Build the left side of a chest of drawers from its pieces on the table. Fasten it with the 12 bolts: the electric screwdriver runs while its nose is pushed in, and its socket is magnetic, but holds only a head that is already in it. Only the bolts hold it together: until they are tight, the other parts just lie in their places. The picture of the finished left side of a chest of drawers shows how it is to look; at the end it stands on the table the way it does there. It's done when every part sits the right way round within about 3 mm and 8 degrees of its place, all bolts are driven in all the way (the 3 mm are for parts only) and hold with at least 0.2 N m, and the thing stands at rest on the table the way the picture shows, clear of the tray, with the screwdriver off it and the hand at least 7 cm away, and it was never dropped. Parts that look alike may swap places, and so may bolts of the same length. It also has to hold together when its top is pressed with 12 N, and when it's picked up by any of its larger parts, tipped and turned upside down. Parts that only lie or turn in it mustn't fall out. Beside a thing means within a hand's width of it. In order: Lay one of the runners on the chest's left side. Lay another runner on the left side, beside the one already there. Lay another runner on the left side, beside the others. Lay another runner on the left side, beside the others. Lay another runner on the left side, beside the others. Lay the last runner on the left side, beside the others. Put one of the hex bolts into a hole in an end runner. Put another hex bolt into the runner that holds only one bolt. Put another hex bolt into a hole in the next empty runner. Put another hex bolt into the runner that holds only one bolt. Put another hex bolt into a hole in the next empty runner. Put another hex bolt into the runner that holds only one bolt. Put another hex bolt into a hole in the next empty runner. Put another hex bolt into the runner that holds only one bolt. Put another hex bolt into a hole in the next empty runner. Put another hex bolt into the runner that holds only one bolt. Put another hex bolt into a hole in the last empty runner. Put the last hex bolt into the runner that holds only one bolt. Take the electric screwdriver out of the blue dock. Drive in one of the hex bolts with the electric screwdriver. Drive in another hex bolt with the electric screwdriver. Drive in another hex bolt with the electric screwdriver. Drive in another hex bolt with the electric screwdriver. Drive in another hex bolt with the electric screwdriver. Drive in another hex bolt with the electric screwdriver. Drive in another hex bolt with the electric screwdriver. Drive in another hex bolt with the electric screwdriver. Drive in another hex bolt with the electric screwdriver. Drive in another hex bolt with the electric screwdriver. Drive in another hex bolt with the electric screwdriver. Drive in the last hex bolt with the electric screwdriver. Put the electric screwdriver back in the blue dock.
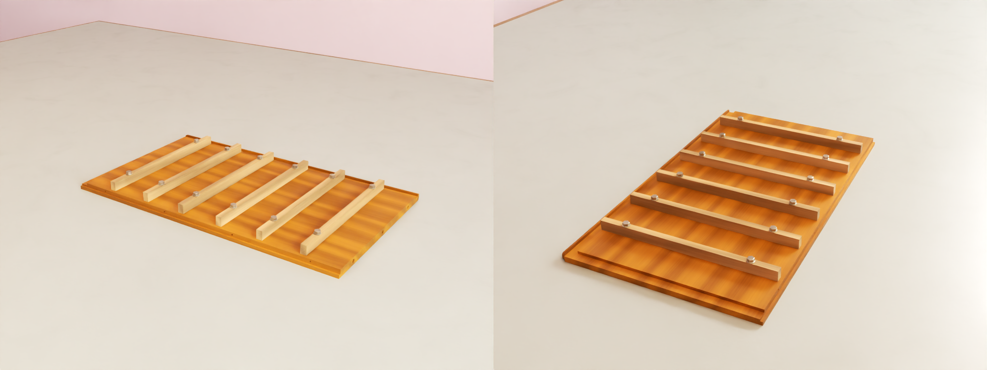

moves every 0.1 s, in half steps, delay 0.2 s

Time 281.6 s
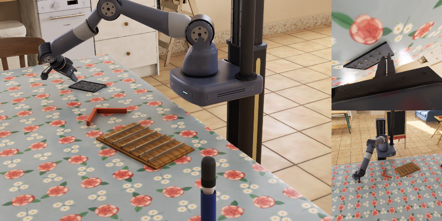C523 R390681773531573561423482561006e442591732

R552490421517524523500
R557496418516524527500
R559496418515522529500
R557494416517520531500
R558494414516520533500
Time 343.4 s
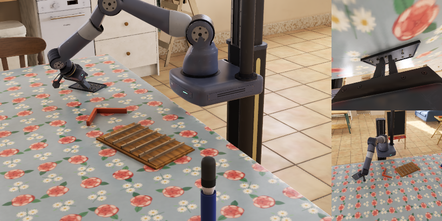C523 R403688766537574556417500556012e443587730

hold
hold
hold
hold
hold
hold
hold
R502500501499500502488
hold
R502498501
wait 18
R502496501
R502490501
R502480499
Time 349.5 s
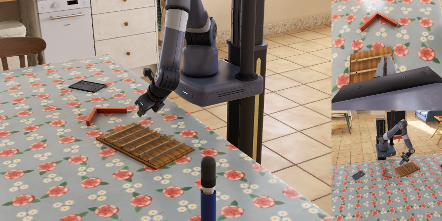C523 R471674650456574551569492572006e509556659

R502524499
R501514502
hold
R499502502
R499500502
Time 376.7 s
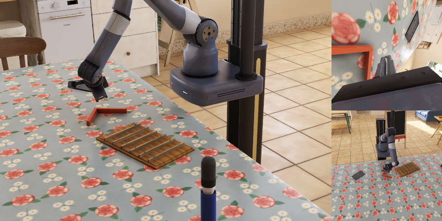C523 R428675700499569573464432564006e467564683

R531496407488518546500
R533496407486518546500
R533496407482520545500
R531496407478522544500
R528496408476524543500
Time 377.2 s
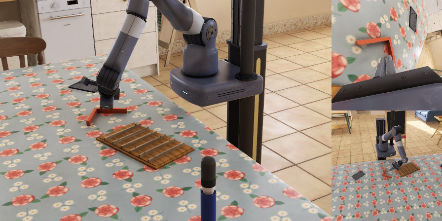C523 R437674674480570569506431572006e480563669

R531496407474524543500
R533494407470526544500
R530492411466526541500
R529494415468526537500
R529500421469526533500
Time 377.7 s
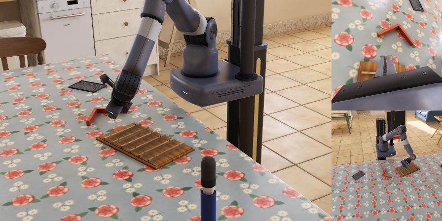C523 R445673647465573559548460578006e492565659

R525510436472522526500
R518522455478514519500
R509530473487508511500
R504532491495504505500
R502524499
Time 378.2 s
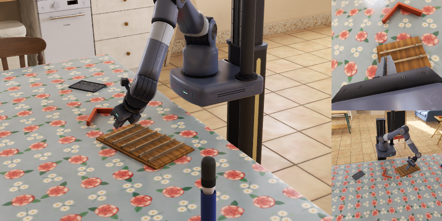C523 R452675627455575548570497571006e500568653

R502516501
hold
hold
hold
hold
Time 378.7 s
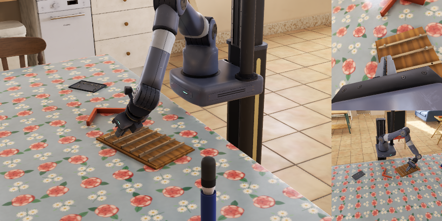C523 R452681626454575547571500570006e499573650

hold
hold
hold
hold
R501500502
hold
hold
R499498502
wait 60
R501500502
R499508504
R498514506
R499510504
hold
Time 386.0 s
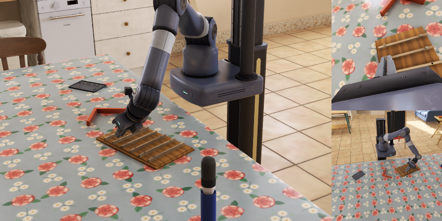C523 R452682626454575547571500570006e499573650

hold
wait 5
R499500502
R499504502
R501506504
R501508504
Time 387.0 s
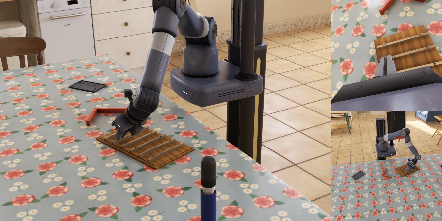C523 R452683626454575547571500570006e499574649

R501508502
R499508502
R499508502
hold
hold
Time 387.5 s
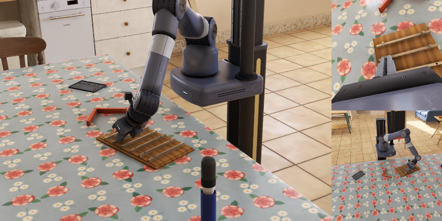C523 R452686626454575547571500570006e499576649

hold
hold
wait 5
R502500501
hold
hold
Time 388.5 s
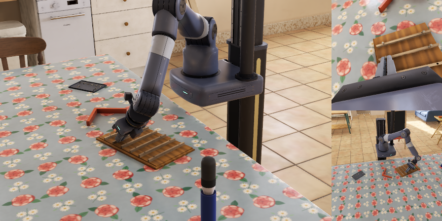C523 R452686626454575547571500570006e498576648

hold
hold
hold
hold
hold
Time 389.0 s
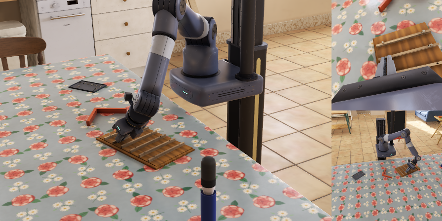C523 R452686626454575547571500570006e499576648

hold
R501500502498500499514
R501500502498500499510
R499498502500500500500
hold
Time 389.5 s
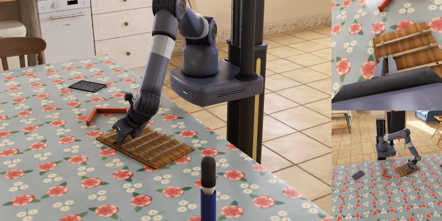C523 R452686626454576547571500570016e499576648

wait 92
R501496502
R501490502
R501480502
R501466504
R497454510503498497500
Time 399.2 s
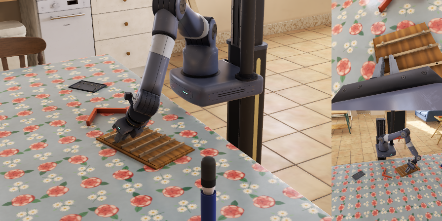C523 R452685626454576547571500570016e499576649

R491452525510494492500
R485460542516490488500
R475472564522484479500
R468484583528480472500
R466494590529480468500
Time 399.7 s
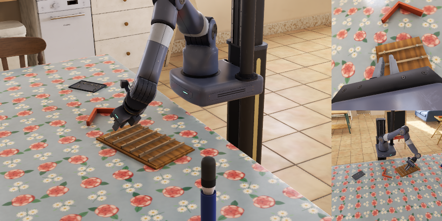C523 R450675631456575550568491573016e498568654

R467500593530480466500
R466498597528482466500
R466496597524484465500
R466494599522484462500
R465496594520484462500
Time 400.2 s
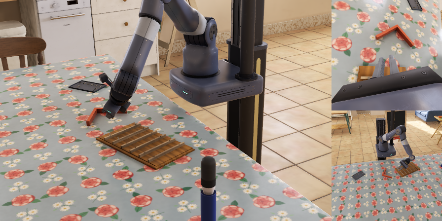C523 R442673655468572562545454576016e488564662

R465496594517486461500
R465498594515488460500
R465498592512488462500
R465498594508488461500
R465498594506488462500
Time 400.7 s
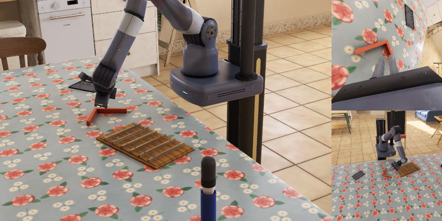C523 R432673681485569571513430571016e476563673

R465500594503490464500
R465500594501490465500
R464498596499490465500
R464496596497488466500
R466496597494488467500
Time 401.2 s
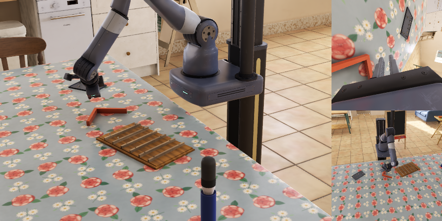C523 R422673707503568573480429567016e464564688

R467498595494488469500
R467498595494488469500
R467496595493486471500
R465496594491486473500
R465496594490486475500
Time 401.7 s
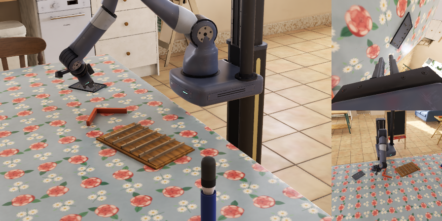C523 R413672733517569570452444567016e455566705

R467498593490484477500
R467498593490482477500
R463498592489482479500
R464498590489482480500
R468500589489480480500
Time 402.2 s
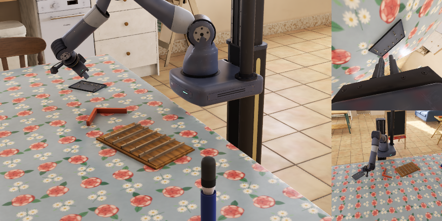C523 R404672759524571566431465563016e450571722

R474508576492482483500
R478518558495486488504
R486528538496490493500
R494536521499494498497
R499540510
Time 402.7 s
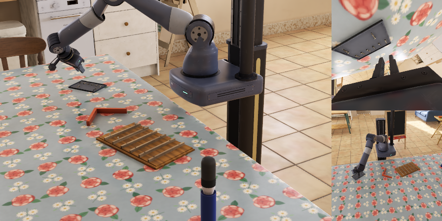C523 R395674781526573563418483554020e446579735

R501536502
R501524498
R502512499
R502504501
R502500501
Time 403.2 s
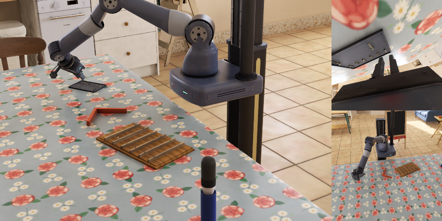C523 R395684784526573563416485552017e444587737

hold
hold
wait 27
R502500501500500500496
R500502500
R498506501498502499497
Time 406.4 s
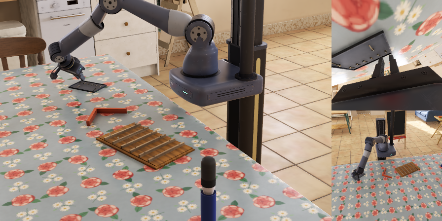C523 R395684784526573563416484552017e444587737

R498510501
R498512501500502500500
R499512502
R502510501
R502504501
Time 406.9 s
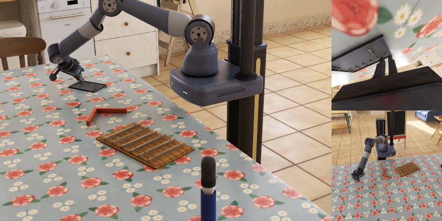C523 R394687784527573562417485553011e443590737

R500500500500500500489
hold
hold
hold
hold
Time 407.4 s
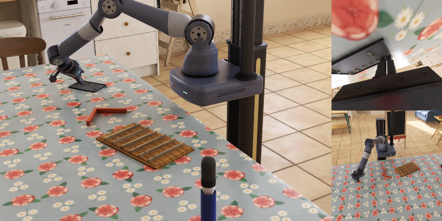C523 R394688784527573562417485553006e442591737

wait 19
R502496501
R502488501
R505474497499502502500
R508460492501502502500
R516456477503506505500
R529462460506512508500
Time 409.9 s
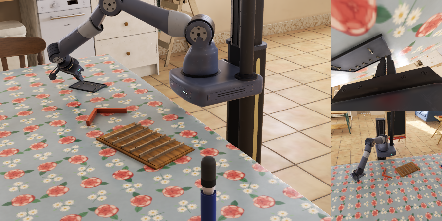C523 R394684784527574562417485554006e443589737

R541472440509518513500
R547482425510522517500
R549490416509524519500
R552496412511524520500
R552496414513522520500
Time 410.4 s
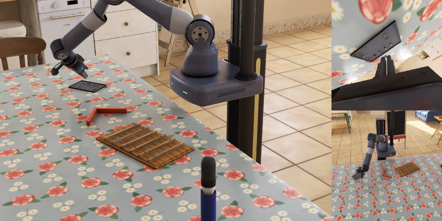C523 R403677768527572564428471564006e447577730

R554496413513522522500
R556494413512520524500
R556494411514518526500
R556492413514516526500
R556492413512516526500
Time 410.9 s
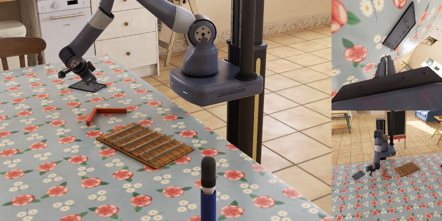C523 R417676744525569568450449570006e452568714

R555494415511514530500
R555496417510512532500
R553498415508510531500
R553498410508508533500
R552496412505508535500
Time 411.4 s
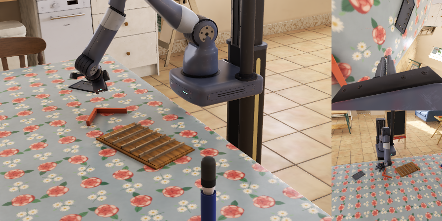C523 R431675720515567573476431568006e461563697

R553496417503508536500
R553496417500506539500
R553496415498506541500
R555494415494506540500
R555496417489508541500
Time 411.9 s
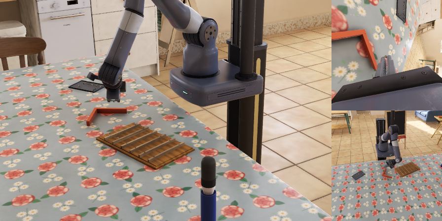C523 R447674693493566575509425566006e478559675

R557496418487508542500
R557496418483508541500
R556496413479510540500
R553496415475512539500
R552498412471514538500
